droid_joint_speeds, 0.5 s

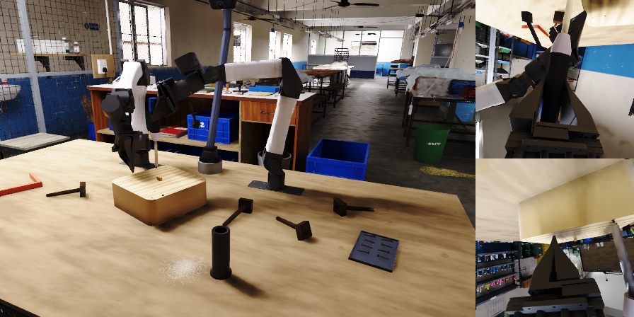R joints 26 -13 131 20 65 -26, 338 -107 857, 37 64 -68, -87 49 -1, 0. L joints 67 -11 107 20 103 7, 255 -70 1015, 56 -72 -42, 79 61 0, 33. Camera 1135 604 1220, -88 -37 -30, -39 92 2

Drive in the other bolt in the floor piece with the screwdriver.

[0.00, 0.00, 0.00, 0.00, 0.00, 0.00, 1.00, 0.00, 0.01, 0.00, -0.01, 0.00, 0.01, 0.69]
